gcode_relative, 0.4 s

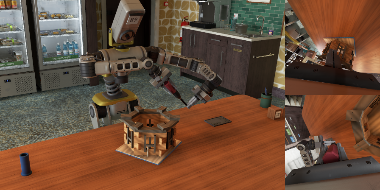R 458 85 298, 23 65 -72, -15 -71 -69, 30. L 444 218 173, -27 -64 -72, 96 -15 -23, 2. Base. Camera 1688 -857 827, -80 49 -34, 52 85 1

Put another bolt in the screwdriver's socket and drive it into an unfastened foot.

T1 G91 G1 X0.2 Y1.0 Z1.1 A0.1 B-10.2 C10.1 S0.0
T2 G91 G1 X0.6 Y-0.6 Z0.3 A-0.1 B1.5 C-1.4 S0.0
